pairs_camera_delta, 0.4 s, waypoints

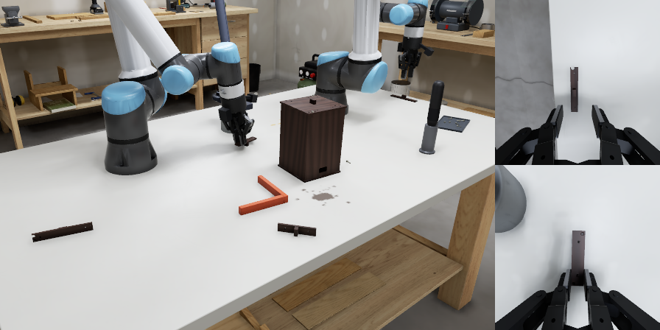R -25 -90 1404, 14 82 55, 75 28 -60, 18. L 675 -390 1871, 0 91 41, -78 26 -57, 44. Camera 544, 0 -91 -42

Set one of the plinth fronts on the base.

R: position x=+0 y=+0 z=+0 grip=-18 | L: position x=+1 y=+1 z=+4 rotation rx=+0.5 ry=-0.2 rz=-0.1
